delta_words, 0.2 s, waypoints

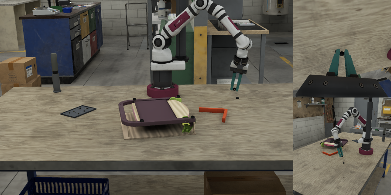R 423 567 1952, -11 97 24, -94 -18 30, 15. Camera 635, -1 29 96, 100 3 0

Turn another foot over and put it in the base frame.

R left 54 up 10 near 23 tipnear 5 cw 5 tipleft 7 close 3
